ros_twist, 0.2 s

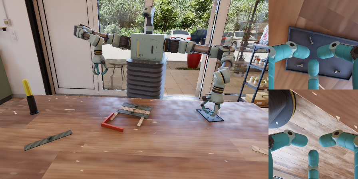R 367 -288 174, 0 0 -100, 28 -96 0, 21, tips 0 -19 133, 16 9 132, -16 10 133. L 431 495 24, 6 -7 -100, -35 -94 5, 15, tips 0 15 133, 13 -8 132, -13 -8 132. Base. Camera 1333 279 511, -88 -27 -38, -30 95 2

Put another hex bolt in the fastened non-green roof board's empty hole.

right_twist: {linear: {x: 0.000, y: 0.000, z: 0.000}, angular: {x: 0.00, y: 0.00, z: 0.00}}
right_gripper: {position: 0.022}
right_thumb: {thumb_x: 0.000, thumb_y: 0.000, thumb_z: 0.000}
right_index: {index_x: 0.000, index_y: 0.000, index_z: 0.000}
right_middle: {middle_x: 0.000, middle_y: 0.000, middle_z: 0.000}
left_twist: {linear: {x: 0.000, y: 0.008, z: -0.029}, angular: {x: 0.00, y: 0.00, z: 0.00}}
left_gripper: {position: 0.015}
left_thumb: {thumb_x: 0.000, thumb_y: 0.000, thumb_z: 0.000}
left_index: {index_x: 0.000, index_y: 0.000, index_z: 0.000}
left_middle: {middle_x: 0.000, middle_y: 0.000, middle_z: 0.000}
cmd_vel: {linear: {x: 0.000, y: 0.000}, angular: {z: 0.00}}
